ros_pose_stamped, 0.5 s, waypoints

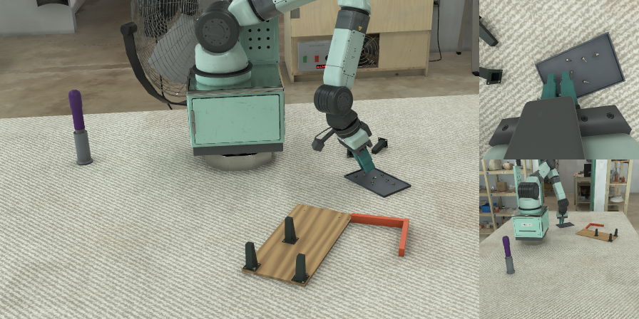R 169 334 36, -15 43 -89, 94 34 0, 12. Camera 1819 -7 840, -91 0 -42, 3 100 -4
pose: {position: {x: 0.1693, y: 0.3342, z: 0.0358}, orientation: {x: -0.559, y: -0.796, z: -0.135, w: 0.189}}
gripper: {position: 0.0115}

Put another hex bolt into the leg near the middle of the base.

pose: {position: {x: 0.1740, y: 0.3266, z: 0.0235}, orientation: {x: -0.508, y: -0.732, z: -0.262, w: 0.370}}
